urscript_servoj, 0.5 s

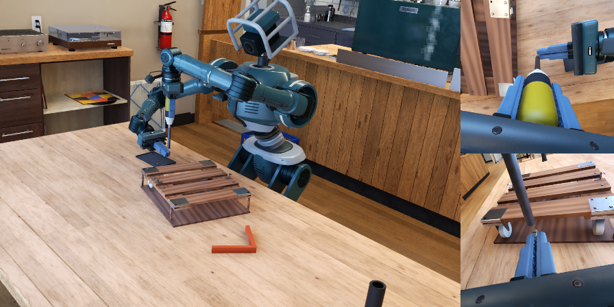R joints 43 56 -60 103 -43 49 -83, 419 -90 90, 0 96 -28, 100 0 0, 2. L joints 107 0 -84 76 -73 100 -125, 417 -77 254, -2 1 -100, -41 -91 0, 35. Torso joints 300. Base. Camera 1506 1363 803, -65 -66 -36, -73 68 8
servoj([0.7463, 0.9746, -1.0508, 1.8012, -0.7490, 0.8481, -1.4433]) # right
rq_move(251) # right
servoj([1.8740, -0.0072, -1.4733, 1.3302, -1.2785, 1.7437, -2.1859]) # left
rq_move(174) # left
set_torso([0.300])
set_base([0.000, 0.000, 0.0000])

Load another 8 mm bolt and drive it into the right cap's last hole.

rq_move(255) # right
servoj([1.8690, -0.0088, -1.4764, 1.3309, -1.2824, 1.7382, -2.1860]) # left
rq_move(255) # left
